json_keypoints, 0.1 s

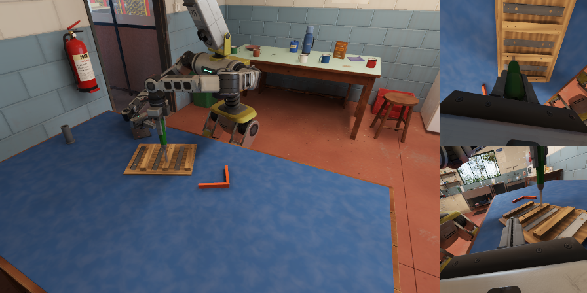R 408 -129 96, -17 98 -5, 99 17 0, 2. L 491 102 198, 0 1 -100, -83 -56 -1, 28. Base. Camera 977 959 734, -59 -60 -55, -71 70 -1
{"right": {"points": [428.4, -247.4, 101.4, 397.0, -131.2, 95.6, 418.5, -127.5, 95.6]}, "left": {"points": [490.9, 100.9, 317.6, 471.6, 88.5, 197.4, 511.2, 115.3, 197.8]}, "base": [0.0, 0.0, 0.000]}

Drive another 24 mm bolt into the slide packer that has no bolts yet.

{"right": {"points": [428.8, -247.4, 101.1, 398.3, -131.0, 95.3, 418.0, -127.6, 95.2]}, "left": {"points": [490.8, 101.1, 313.1, 483.1, 96.2, 193.0, 499.7, 107.4, 193.2]}}
